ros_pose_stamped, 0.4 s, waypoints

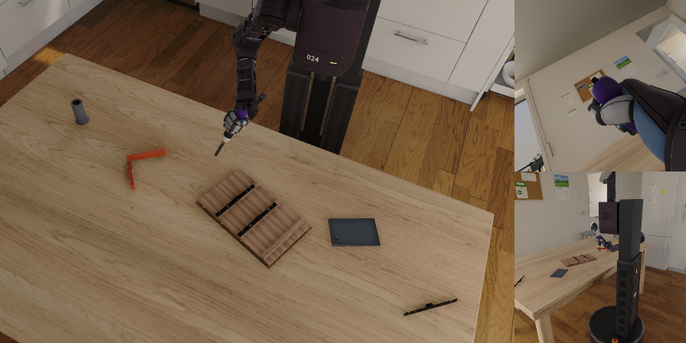R 313 -179 217, 80 59 13, 44 -71 55, 0, tips 30 51 88, 17 30 65, 5 27 62, -7 24 58, -18 24 55. Base. Camera 1212 76 1208, -60 -13 -79, -29 96 6
pose: {position: {x: 0.3134, y: -0.1786, z: 0.2171}, orientation: {x: -0.540, y: -0.379, z: -0.751, w: 0.018}}
gripper: {position: 0.0000}
thumb: {thumb_x: 0.0303, thumb_y: 0.0511, thumb_z: 0.0875}
index: {index_x: 0.0166, index_y: 0.0301, index_z: 0.0647}
middle: {middle_x: 0.0051, middle_y: 0.0268, middle_z: 0.0621}
ring: {ring_x: -0.0068, ring_y: 0.0236, ring_z: 0.0584}
little: {little_x: -0.0176, little_y: 0.0242, little_z: 0.0548}
base: {forward: 0.0000, left: 0.0000, turn_left: 0.000}

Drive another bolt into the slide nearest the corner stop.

pose: {position: {x: 0.3130, y: -0.1787, z: 0.2176}, orientation: {x: -0.541, y: -0.381, z: -0.750, w: 0.017}}
thumb: {thumb_x: 0.0285, thumb_y: 0.0611, thumb_z: 0.0823}
index: {index_x: 0.0167, index_y: 0.0380, index_z: 0.0428}
middle: {middle_x: 0.0041, middle_y: 0.0388, middle_z: 0.0461}
ring: {ring_x: -0.0088, ring_y: 0.0346, ring_z: 0.0434}
little: {little_x: -0.0160, little_y: 0.0341, little_z: 0.0397}
base: {forward: -0.0038, left: -0.0177, turn_left: -0.143}
